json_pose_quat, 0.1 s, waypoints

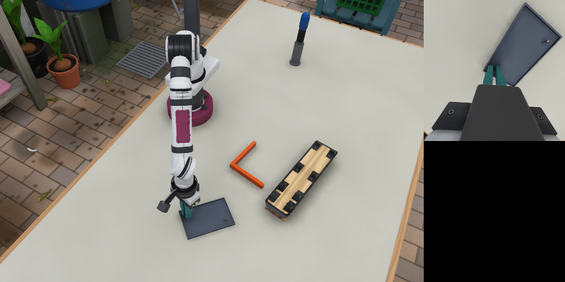R 221 -382 778, -1 0 -100, 97 -26 -1, 6. Camera 539 -804 1764, -31 55 -78, 87 49 1
{"arm": {"position": [0.221, -0.382, 0.778], "rotation": [0.003, -0.793, -0.609, 0.004], "gripper": 0.006}}

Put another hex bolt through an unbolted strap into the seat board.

{"arm": {"position": [0.229, -0.381, 0.799], "rotation": [0.002, -0.824, -0.566, 0.003]}}
